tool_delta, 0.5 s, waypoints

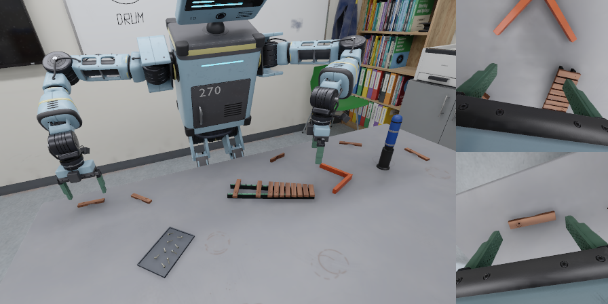R -559 532 704, 0 100 1, 97 0 26, 106. L 301 463 784, -1 100 0, -20 0 -98, 110. Base. Camera 585, -3 49 87, 100 7 0

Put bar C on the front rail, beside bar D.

R499500540501500500500 L500500500 B500500500
